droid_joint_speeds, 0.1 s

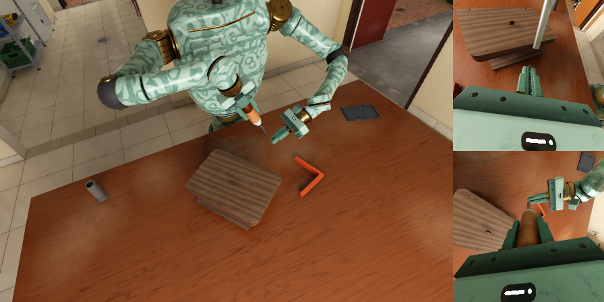R joints 105 38 -86 115 128 -84 102, 419 -46 310, -1 42 -91, 0 91 42, 34. L joints 49 46 -65 107 116 -50 136, 420 45 135, 0 -87 -50, -100 0 0, 2. Torso joints 318. Base. Camera 988 -295 840, -64 17 -75, 37 92 -11

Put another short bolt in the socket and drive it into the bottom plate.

[0.00, 0.00, 0.00, 0.00, 0.00, 0.00, 0.00, 0.78, 0.09, -0.01, -0.03, 0.07, -0.06, 0.01, 0.16, 0.96, 0.000, 0.000, 0.000, 0.00]
